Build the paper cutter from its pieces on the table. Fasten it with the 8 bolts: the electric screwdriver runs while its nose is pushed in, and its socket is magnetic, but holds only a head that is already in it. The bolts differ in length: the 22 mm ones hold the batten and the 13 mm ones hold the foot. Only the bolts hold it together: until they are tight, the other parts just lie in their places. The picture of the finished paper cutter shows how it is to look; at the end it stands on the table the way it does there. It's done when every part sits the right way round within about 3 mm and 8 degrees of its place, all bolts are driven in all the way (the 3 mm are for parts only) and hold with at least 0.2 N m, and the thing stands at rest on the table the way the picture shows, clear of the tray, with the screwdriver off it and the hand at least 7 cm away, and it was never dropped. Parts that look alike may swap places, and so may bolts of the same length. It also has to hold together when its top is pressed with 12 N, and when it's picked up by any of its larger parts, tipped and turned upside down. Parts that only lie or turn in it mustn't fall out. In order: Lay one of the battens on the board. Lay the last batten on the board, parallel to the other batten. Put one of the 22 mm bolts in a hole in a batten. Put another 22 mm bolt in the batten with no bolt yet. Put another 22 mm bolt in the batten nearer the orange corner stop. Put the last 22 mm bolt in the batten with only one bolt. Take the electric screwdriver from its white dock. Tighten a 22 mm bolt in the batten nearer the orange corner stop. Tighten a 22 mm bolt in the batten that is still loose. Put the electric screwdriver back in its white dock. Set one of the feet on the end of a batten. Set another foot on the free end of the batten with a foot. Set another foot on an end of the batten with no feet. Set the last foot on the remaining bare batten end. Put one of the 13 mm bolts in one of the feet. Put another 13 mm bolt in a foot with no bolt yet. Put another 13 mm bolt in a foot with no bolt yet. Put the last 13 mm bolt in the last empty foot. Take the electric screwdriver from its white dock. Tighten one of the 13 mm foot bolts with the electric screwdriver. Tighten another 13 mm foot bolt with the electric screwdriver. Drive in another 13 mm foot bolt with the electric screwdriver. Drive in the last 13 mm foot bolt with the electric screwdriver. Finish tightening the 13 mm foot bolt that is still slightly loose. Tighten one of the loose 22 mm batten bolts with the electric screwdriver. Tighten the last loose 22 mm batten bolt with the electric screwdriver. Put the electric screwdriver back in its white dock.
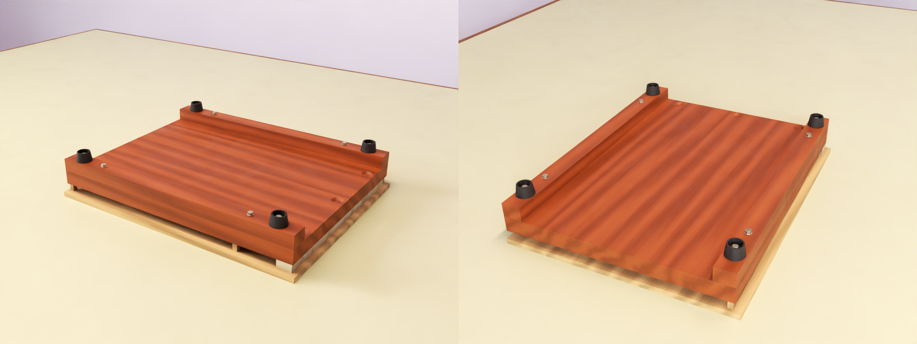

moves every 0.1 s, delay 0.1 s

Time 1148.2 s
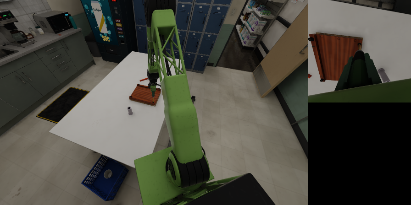C550 R499700444500600500505500400027e507527409 E481550

hold
hold
hold
hold
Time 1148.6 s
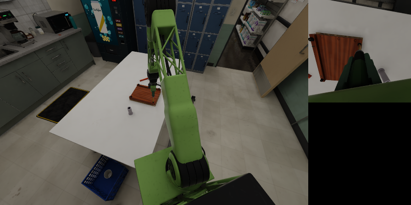C550 R499700444500600500505500400027e507527409 E481550

hold
hold
hold
hold
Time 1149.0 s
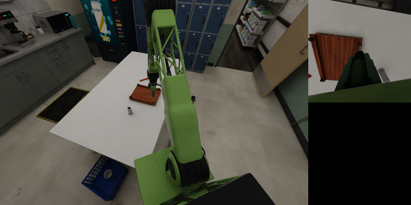C550 R499700444500600500505500400027e507527409 E481550

hold
hold
hold
hold
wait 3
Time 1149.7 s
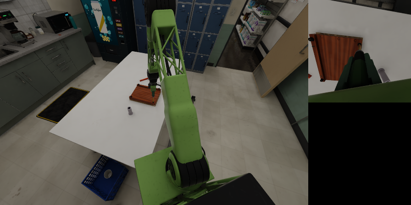C550 R499700444500600500505500400027e507527409 E481550

hold
hold
hold
hold
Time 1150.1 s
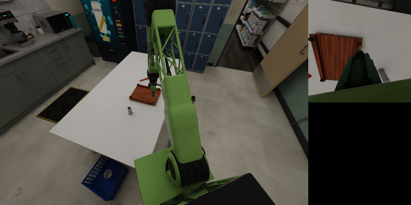C550 R499700444500600500505500400027e507527409 E481550

R500500500
R500502500
R500503500
R500505500
R500505500
